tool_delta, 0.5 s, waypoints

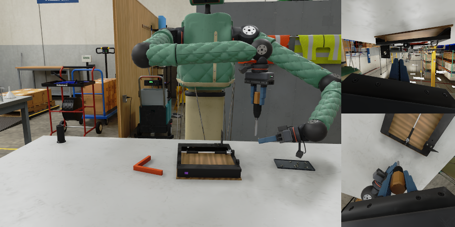R 360 194 1126, 0 100 -1, -59 0 81, 31. L 387 365 1126, -89 31 34, -43 -26 -87, 2. Camera 475, 0 21 98, 100 0 0

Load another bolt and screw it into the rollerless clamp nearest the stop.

R500500499500500500490 L500503509499491470499
